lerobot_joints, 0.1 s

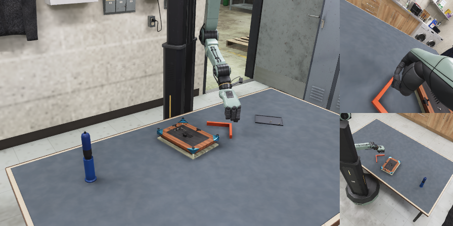R joints 57 -19 98 7 -40 -5, 305 -281 75, 7 0 -100, 57 -82 4, 0, tips 23 47 129, 25 63 131, 8 53 84, -14 49 75. Torso joints 842. Base. Camera 637 -1735 836, -38 81 -44, 90 43 1
{"j1.pos": 57.4, "j2.pos": -19.4, "j3.pos": 98.4, "j4.pos": 6.7, "j5.pos": -40.2, "j6.pos": -4.9, "grip.pos": 0, "thumb_x.pos": 22.8, "thumb_y.pos": 47.3, "thumb_z.pos": 128.8, "index_x.pos": 25.1, "index_y.pos": 62.7, "index_z.pos": 130.7, "middle_x.pos": 8.3, "middle_y.pos": 52.6, "middle_z.pos": 84.2, "ring_x.pos": -13.7, "ring_y.pos": 49.0, "ring_z.pos": 74.9, "t1.pos": 841.8, "forward.pos": 0.0, "left.pos": 0.0, "turn_left.pos": 0.0}

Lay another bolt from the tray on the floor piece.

{"j1.pos": 58.1, "j2.pos": -20.5, "j3.pos": 99.7, "j4.pos": -1.6, "j5.pos": -40.1, "j6.pos": 7.2, "grip.pos": 0, "thumb_x.pos": 23.1, "thumb_y.pos": 48.4, "thumb_z.pos": 128.4, "index_x.pos": 25.0, "index_y.pos": 61.2, "index_z.pos": 129.9, "middle_x.pos": 8.2, "middle_y.pos": 52.8, "middle_z.pos": 83.8, "ring_x.pos": -13.7, "ring_y.pos": 48.8, "ring_z.pos": 74.2, "t1.pos": 841.8, "forward.pos": 0.1, "left.pos": 0.0, "turn_left.pos": 0.0}
